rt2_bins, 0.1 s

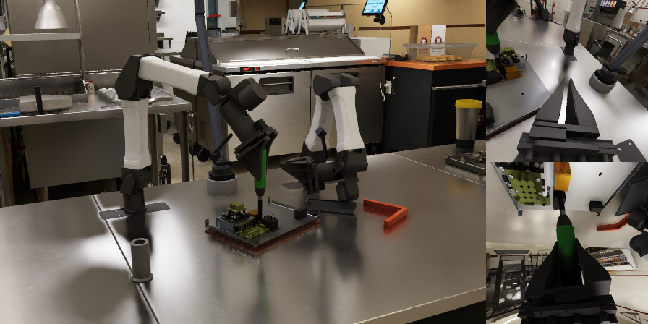R 357 -33 914, 46 42 -78, -67 74 0, 30. L 220 109 888, -30 -95 -12, -95 30 4, 9. Camera 1538 -589 1307, -89 38 -26, 40 92 -2

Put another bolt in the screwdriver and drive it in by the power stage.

0 128 128 128 128 128 128 186 128 128 128 128 128 128 225
